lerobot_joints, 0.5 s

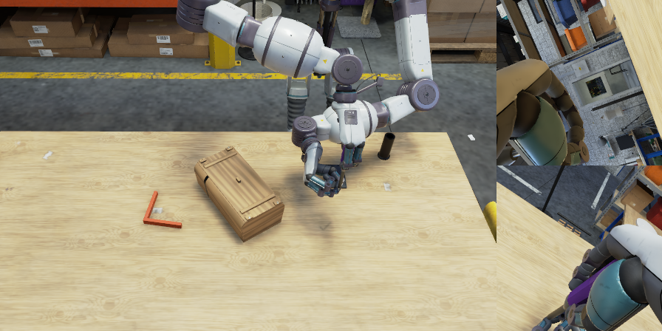R joints 103 35 -105 108 55 -70 82, 696 -36 335, -2 0 -100, 100 0 -2, 19, tips 22 37 153, 33 76 154, 9 77 154. L joints 48 13 -78 91 -47 -87 12, 703 -35 196, 63 76 -12, -77 62 -14, 0, tips 24 -48 133, 28 -65 135, 9 -55 86. Torso joints 566. Base. Camera 1587 -331 1260, -68 1 -73, 1 100 1
{"right_j1.pos": 103.4, "right_j2.pos": 34.9, "right_j3.pos": -104.6, "right_j4.pos": 107.5, "right_j5.pos": 55.3, "right_j6.pos": -69.6, "right_j7.pos": 82.0, "right_grip.pos": 16, "right_thumb_x.pos": 22.2, "right_thumb_y.pos": 37.3, "right_thumb_z.pos": 153.3, "right_index_x.pos": 33.1, "right_index_y.pos": 76.4, "right_index_z.pos": 154.2, "right_middle_x.pos": 8.8, "right_middle_y.pos": 77.3, "right_middle_z.pos": 154.3, "left_j1.pos": 48.2, "left_j2.pos": 13.2, "left_j3.pos": -77.9, "left_j4.pos": 91.2, "left_j5.pos": -46.6, "left_j6.pos": -86.8, "left_j7.pos": 11.6, "left_grip.pos": 0, "left_thumb_x.pos": 24.0, "left_thumb_y.pos": -48.5, "left_thumb_z.pos": 132.8, "left_index_x.pos": 27.8, "left_index_y.pos": -65.0, "left_index_z.pos": 135.2, "left_middle_x.pos": 8.9, "left_middle_y.pos": -54.6, "left_middle_z.pos": 86.4, "t1.pos": 565.9, "forward.pos": 0.0, "left.pos": 0.0, "turn_left.pos": 0.0}

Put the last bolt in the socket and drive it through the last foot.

{"right_j1.pos": 103.0, "right_j2.pos": 34.8, "right_j3.pos": -104.7, "right_j4.pos": 107.3, "right_j5.pos": 54.8, "right_j6.pos": -69.3, "right_j7.pos": 82.0, "right_grip.pos": 3, "right_thumb_x.pos": 23.3, "right_thumb_y.pos": 53.4, "right_thumb_z.pos": 148.5, "right_index_x.pos": 31.9, "right_index_y.pos": 68.4, "right_index_z.pos": 152.3, "right_middle_x.pos": 8.8, "right_middle_y.pos": 69.9, "right_middle_z.pos": 152.1, "left_j1.pos": 48.1, "left_j2.pos": 13.2, "left_j3.pos": -77.9, "left_j4.pos": 91.2, "left_j5.pos": -46.6, "left_j6.pos": -86.8, "left_j7.pos": 11.6, "left_grip.pos": 0, "left_thumb_x.pos": 24.3, "left_thumb_y.pos": -49.8, "left_thumb_z.pos": 132.3, "left_index_x.pos": 28.0, "left_index_y.pos": -63.0, "left_index_z.pos": 134.1, "left_middle_x.pos": 8.9, "left_middle_y.pos": -54.6, "left_middle_z.pos": 86.7, "t1.pos": 566.0, "forward.pos": 0.0, "left.pos": 0.0, "turn_left.pos": 0.0}
